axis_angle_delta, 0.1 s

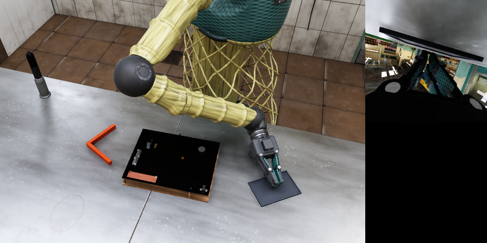R 655 -359 801, 91 -30 -28, 31 95 0, 6. Base. Camera 1038 -957 1762, -58 36 -73, 53 85 0

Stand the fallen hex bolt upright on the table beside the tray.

position: -0.1 -0.1 1.5; rotation: 0.26 0.97 0.00 1.6; gripper: 0.8
base: 0.0 0.0 0.0
